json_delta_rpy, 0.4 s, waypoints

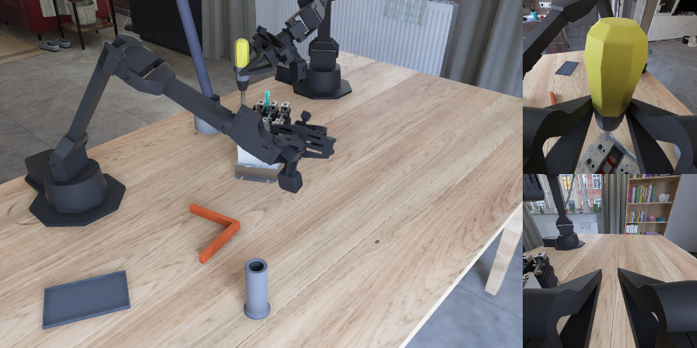R 440 -37 156, -15 97 -21, 99 16 4, 18. L 256 -107 274, -31 -81 -49, -93 36 -1, 30. Camera 1019 -832 664, -59 60 -54, 72 69 -1

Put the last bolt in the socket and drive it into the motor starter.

{"right": {"position": {"x": 0.0, "y": 0.0, "z": -0.1}}, "left": {"position": {"x": 1.0, "y": -0.2, "z": -15.7}, "rotation": {"roll": -0.2, "pitch": 0.0, "yaw": 0.3}, "grip": 0.29}}
